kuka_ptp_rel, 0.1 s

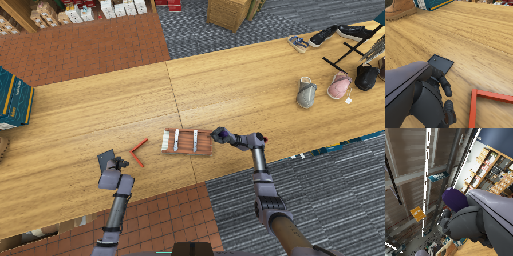R joints 8 11 72 125 -91 -24, 397 -86 1011, -49 85 19, 82 38 44, 0, tips 35 64 102, 21 39 66, 5 38 66, -11 34 62, -26 31 59. L joints -27 14 109 -12 -61 100, 326 386 825, 33 -30 -90, -21 -95 24, 0, tips 16 -36 108, 22 -57 109, 5 -44 74, -11 -40 66, -27 -37 59. Torso joints 558. Base. Head 0 69. Camera 216 0 1645, 36 0 -93, 0 -100 0

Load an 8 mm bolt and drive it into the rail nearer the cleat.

R: PTP_REL {A1 -1.34, A2 -2.20, A3 3.79, A4 -2.25, A5 1.49, A6 1.58}
L: PTP_REL {A1 1.33, A2 0.50, A3 -2.39, A4 -2.06, A5 -4.05, A6 5.49}
